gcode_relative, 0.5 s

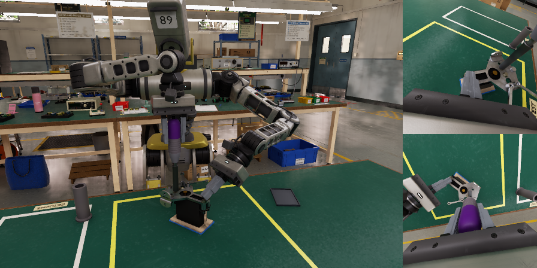R 466 -16 1017, 1 0 -100, 17 -98 0, 36. L 518 67 865, 35 -72 -59, -90 -43 0, 0. Base. Camera 1174 -16 1234, -95 10 -28, 11 99 -1

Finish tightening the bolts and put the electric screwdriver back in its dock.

T1 G91 G1 X0.7 Y0.2 Z-1.1 A0.0 B0.0 C0.0 S25.9
